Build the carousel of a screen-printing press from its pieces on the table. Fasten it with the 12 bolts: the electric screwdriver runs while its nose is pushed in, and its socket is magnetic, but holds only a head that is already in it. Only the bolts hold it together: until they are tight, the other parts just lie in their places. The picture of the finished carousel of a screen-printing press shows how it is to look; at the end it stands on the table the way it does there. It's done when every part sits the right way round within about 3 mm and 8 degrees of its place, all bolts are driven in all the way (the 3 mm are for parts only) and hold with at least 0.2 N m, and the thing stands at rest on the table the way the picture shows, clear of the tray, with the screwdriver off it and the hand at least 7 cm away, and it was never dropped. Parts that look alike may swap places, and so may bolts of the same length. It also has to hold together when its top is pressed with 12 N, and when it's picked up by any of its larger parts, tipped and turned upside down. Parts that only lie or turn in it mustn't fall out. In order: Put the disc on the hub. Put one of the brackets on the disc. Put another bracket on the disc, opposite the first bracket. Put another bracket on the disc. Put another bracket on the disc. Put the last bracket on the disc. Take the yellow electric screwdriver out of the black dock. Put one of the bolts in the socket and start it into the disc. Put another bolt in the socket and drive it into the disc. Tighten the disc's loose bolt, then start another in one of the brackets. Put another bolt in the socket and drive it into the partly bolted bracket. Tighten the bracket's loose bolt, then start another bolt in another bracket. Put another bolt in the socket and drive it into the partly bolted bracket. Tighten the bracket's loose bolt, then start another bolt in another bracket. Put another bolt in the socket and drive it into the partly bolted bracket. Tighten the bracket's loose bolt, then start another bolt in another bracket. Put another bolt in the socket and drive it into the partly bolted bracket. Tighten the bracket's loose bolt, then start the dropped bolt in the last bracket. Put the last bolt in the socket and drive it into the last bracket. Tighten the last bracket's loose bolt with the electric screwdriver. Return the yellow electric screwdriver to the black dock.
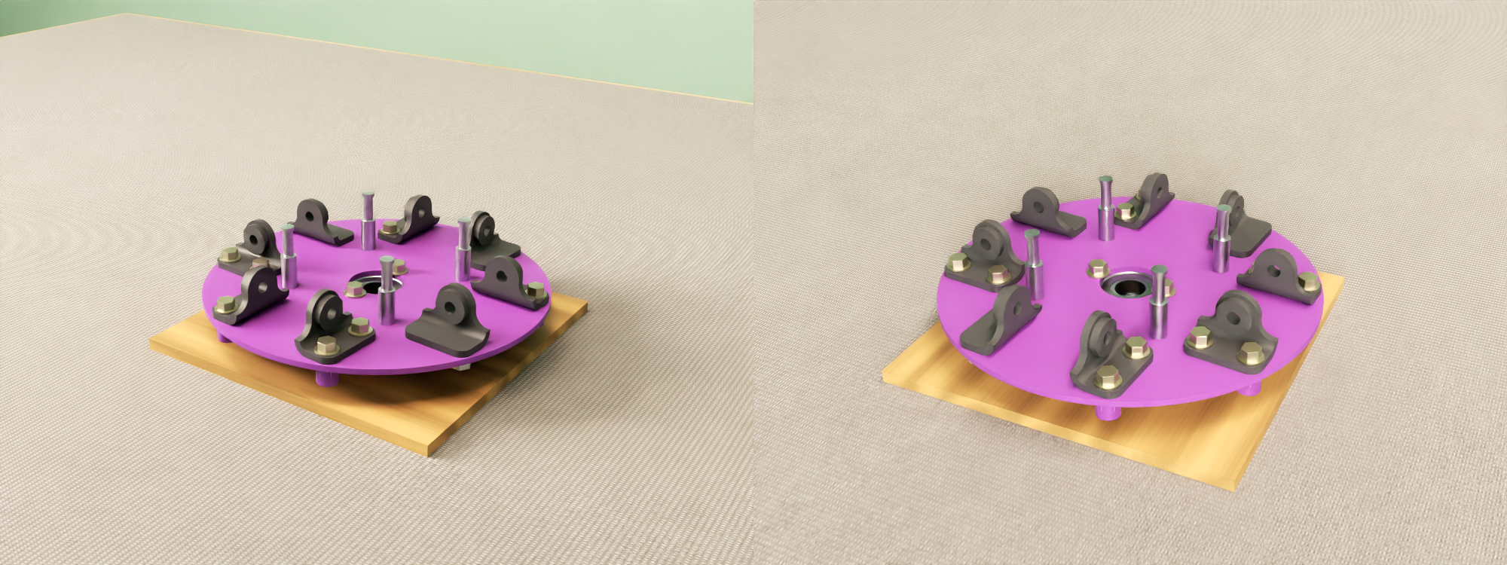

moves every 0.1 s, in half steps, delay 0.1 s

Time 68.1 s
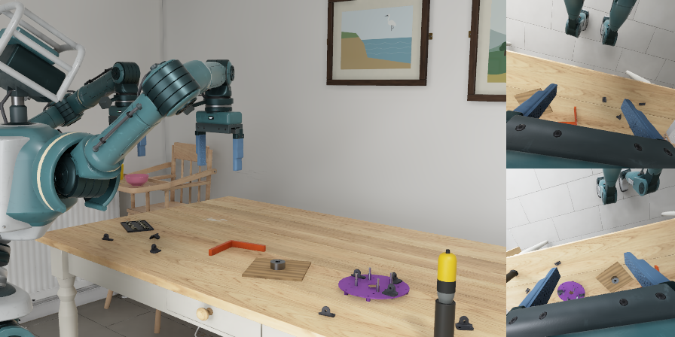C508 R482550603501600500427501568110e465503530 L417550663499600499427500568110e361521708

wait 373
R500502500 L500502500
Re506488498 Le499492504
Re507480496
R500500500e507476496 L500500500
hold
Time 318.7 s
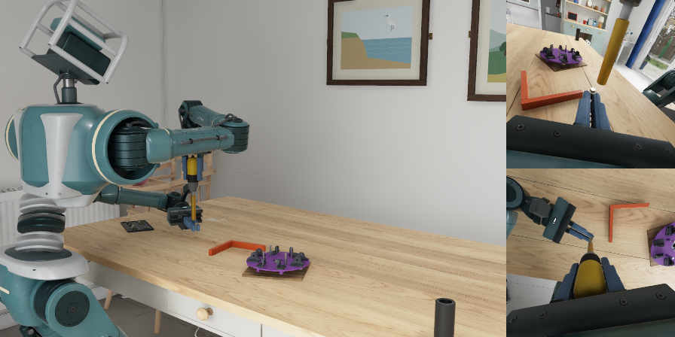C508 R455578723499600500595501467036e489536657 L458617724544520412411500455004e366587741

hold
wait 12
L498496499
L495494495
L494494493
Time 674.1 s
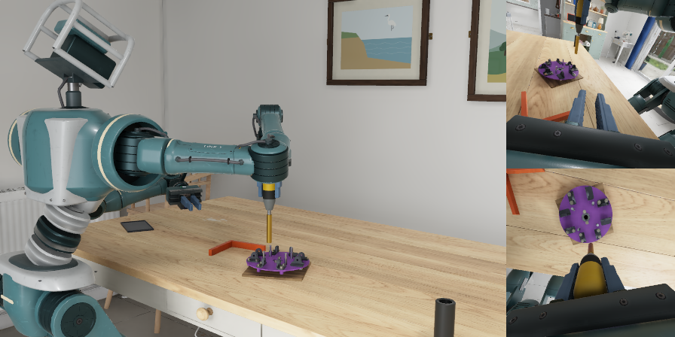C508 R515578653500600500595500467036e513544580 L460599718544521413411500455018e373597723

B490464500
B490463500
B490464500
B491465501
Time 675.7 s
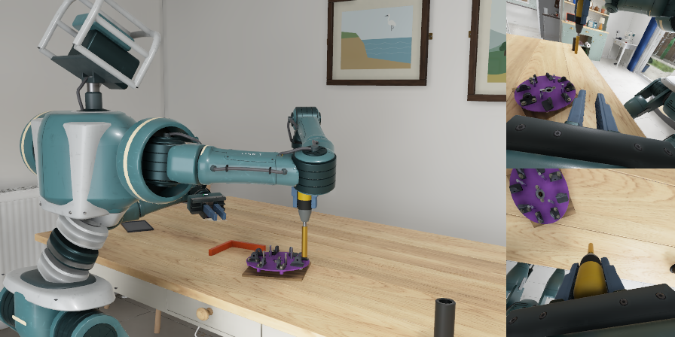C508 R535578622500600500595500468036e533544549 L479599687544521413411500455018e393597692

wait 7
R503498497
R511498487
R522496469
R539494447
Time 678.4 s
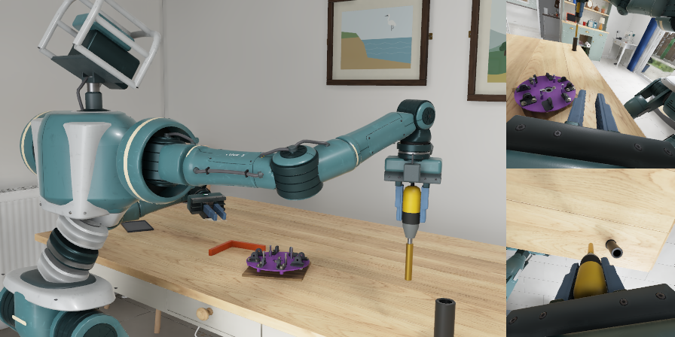C508 R588572554499600502595501468036e524540524 L479599687544521413411500455018e393597692

R549492438
R536492452
R523492471
R511494488
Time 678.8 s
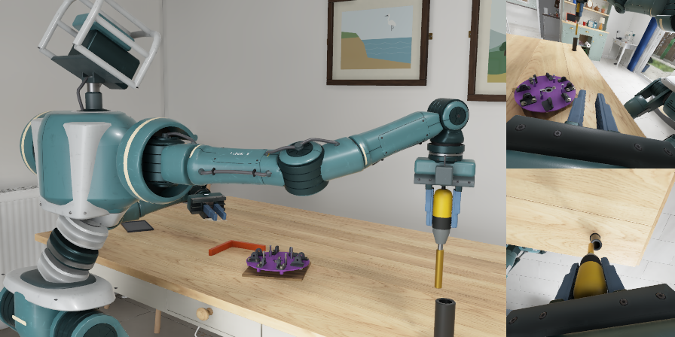C508 R598570541499600502595501468036e527539530 L479599687544521413411500455018e393597692

hold
hold
hold
hold
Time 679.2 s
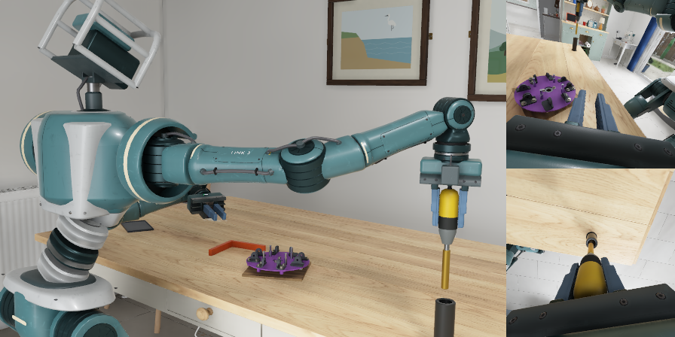C508 R598570541500600501595501468036e527538531 L479599687544521413411500455018e393597692

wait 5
R499506498
R501516496
R501526496
R501532496
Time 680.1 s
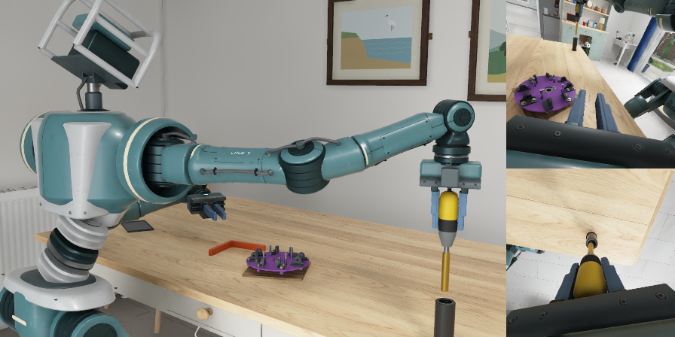C508 R598573541500600501595501468036e527540530 L479599687544521413411500455018e393597692

R501540498
R502546501
R502548501
R501548498
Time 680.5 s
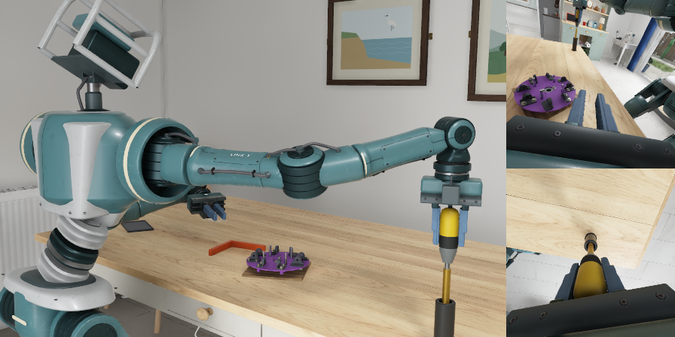C508 R599584541500600501595501468036e526542528 L479599687544521413411500455018e393597692

R499548496
R499550498
R498546501
R498540501
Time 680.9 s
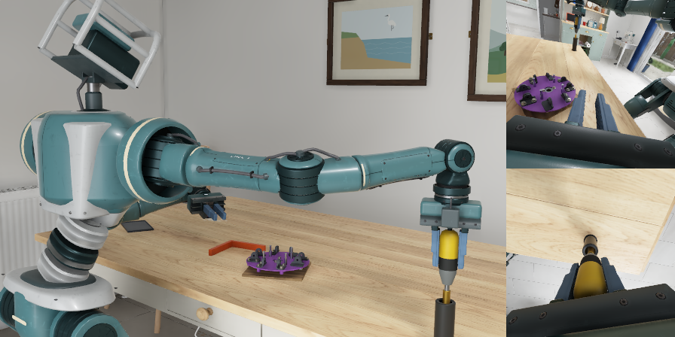C508 R599593540500600501595501468036e525545526 L479599687544521413411500455018e393597692

R498530499
R499522498
R500514500
R501510502
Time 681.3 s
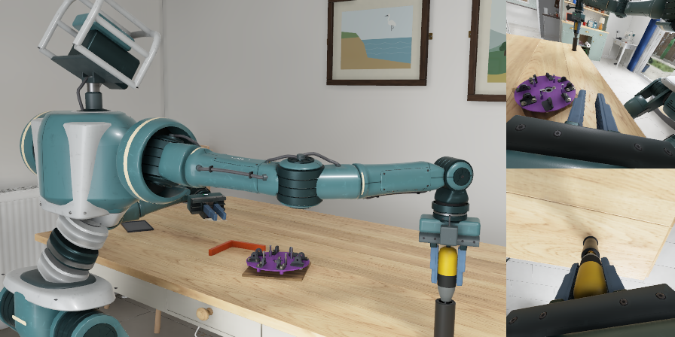C508 R599600540500600501595501468036e524546526 L479599687544521413411500455018e393597692

R500506500
hold
R500498500
hold
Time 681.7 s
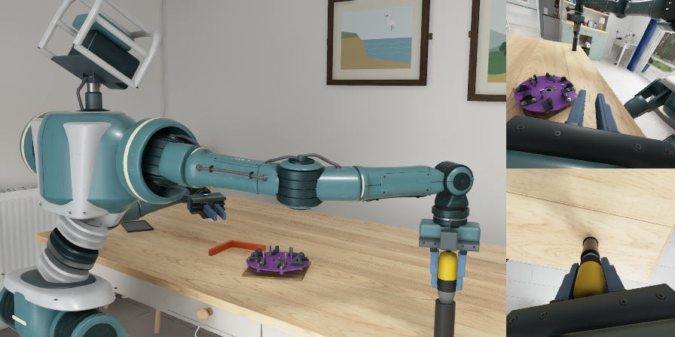C508 R599601540499600501595501468036e524546526 L479599687544521413411500455018e393597692

hold
R500500500500500500524
hold
hold
hold
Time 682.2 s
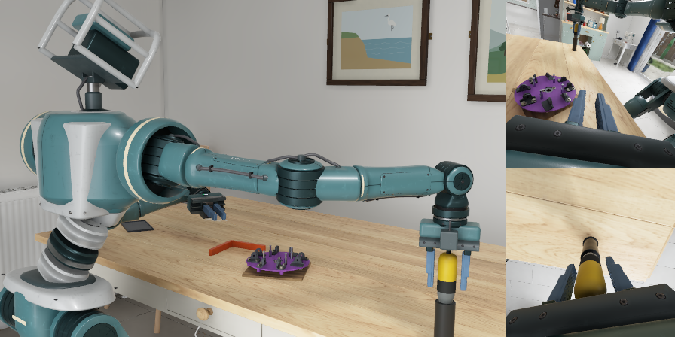C508 R599601540499600501595501468059e524546526 L479599687544521413411500455018e393597692

hold
hold
R500496500
R500480500
R500460500
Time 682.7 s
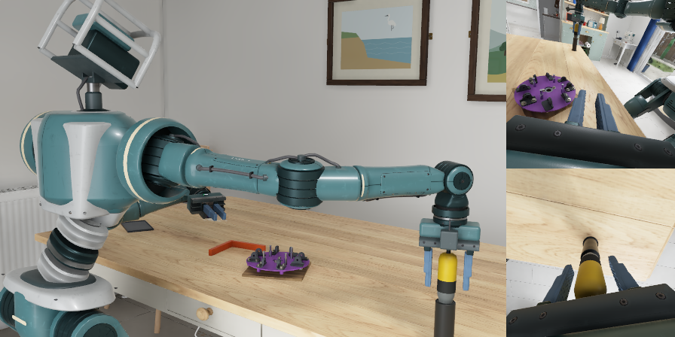C508 R599600540499600501595501468060e525546526 L479599687544521413411500455018e393597692

R498434501e500478500
R499418502 Le500500500
R502410501e508478512
R502416499
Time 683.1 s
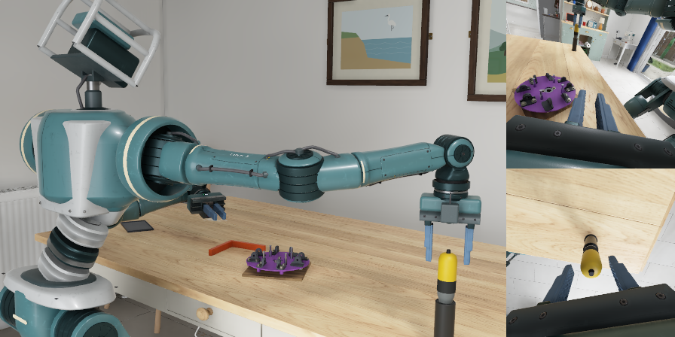C508 R599584540500600502595501468060e525542527 L479599687544521413411500455018e393597692

R501434498
R499462496
R499484498
R500494500
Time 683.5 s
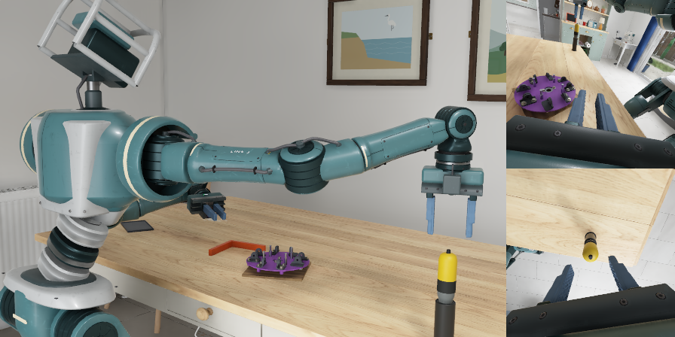C508 R599574540499600502595501468060e527539530 L479599687544521413411500455018e393596692

hold
hold
hold
hold
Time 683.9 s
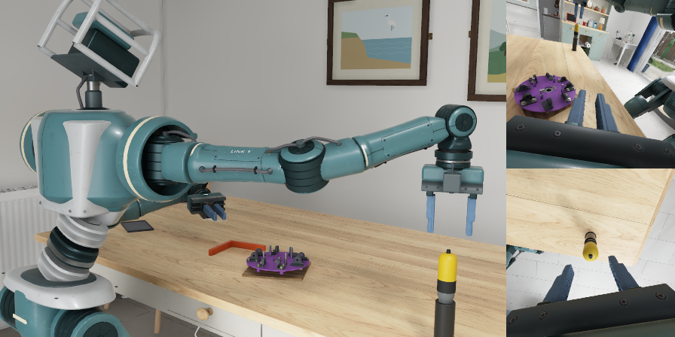C508 R599574540499600501595501468060e527539530 L479599687544521413411500455018e393596692

hold
hold
hold
hold
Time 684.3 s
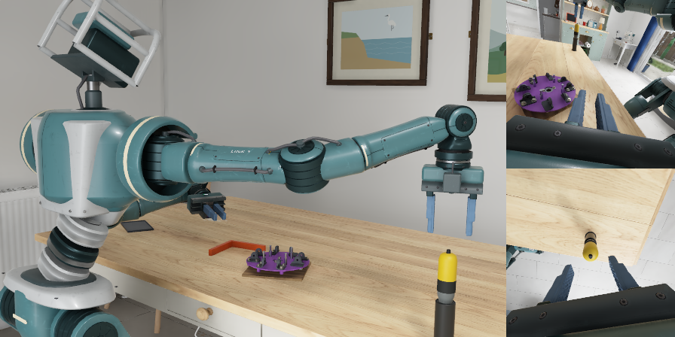C508 R599574540499600501595501468060e527539530 L479599687544521413411500455018e393596692

hold
hold
hold
hold
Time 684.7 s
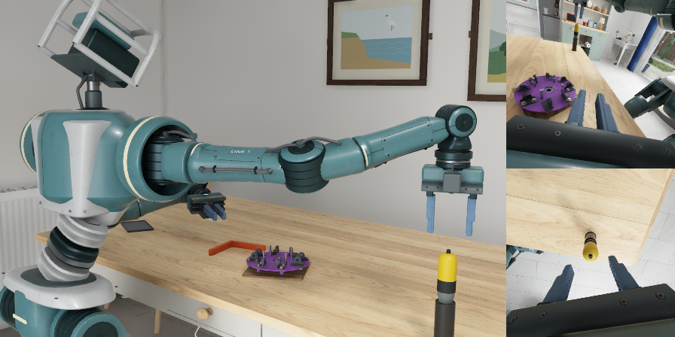C508 R599574540499600501595501468060e527539530 L479599687544521413411500455018e393596692

done
